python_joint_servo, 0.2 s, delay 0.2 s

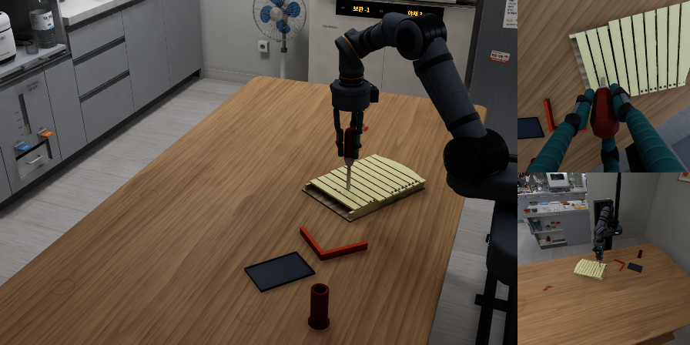R joints -6 40 35 84 -22 74 128, 549 -219 169, -3 -1 -100, -4 -100 1, 32. Torso joints 710. Base. Camera 192 1249 945, 34 -80 -49, -92 -39 -2
arm.servo_j([-0.103, 0.703, 0.603, 1.462, -0.389, 1.293, 2.239])
arm.gripper.move(0.032)
torso.move(0.710)
base.move(0.000, 0.000, 0.000)

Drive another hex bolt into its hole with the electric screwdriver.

arm.servo_j([-0.138, 0.713, 0.603, 1.478, -0.367, 1.244, 2.277])
arm.gripper.move(0.020)
